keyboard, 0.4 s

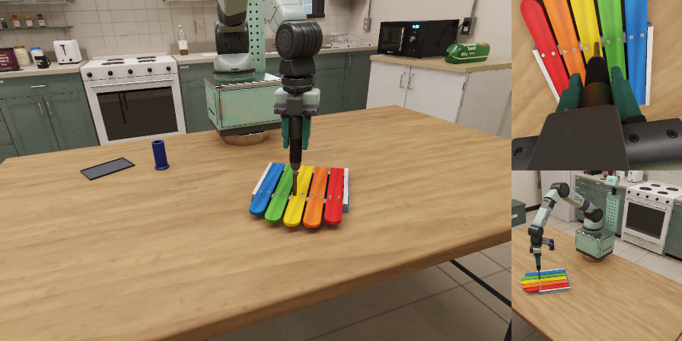R 85 261 690, -1 100 0, -96 -1 27, 34. Camera 431, -2 43 90, 100 4 0

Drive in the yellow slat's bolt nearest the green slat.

> d7 r17 s2 x10
